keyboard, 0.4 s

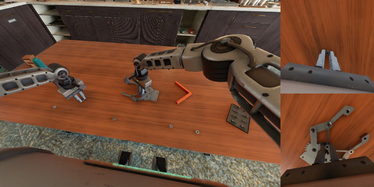R 6 458 376, 0 100 0, -67 0 75, 16. L -361 473 329, 0 100 0, -55 0 -84, 15. Base. Head 8 52. Camera 1249, 0 79 61, 100 0 0

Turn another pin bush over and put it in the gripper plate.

R> x16 L> f2 x15
